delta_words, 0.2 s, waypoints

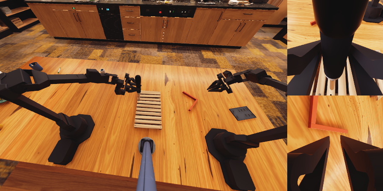R 461 519 429, -63 77 11, -69 -61 39, 14. L -28 456 392, 94 34 -6, -6 0 -100, 29. Camera 659, 0 81 59, 100 0 0

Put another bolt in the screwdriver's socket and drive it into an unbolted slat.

R right 90 down 14 away 2 tipaway 6 ccw 6 tipright 14 open 3 L left 2 down 5 tipaway 0 close 5
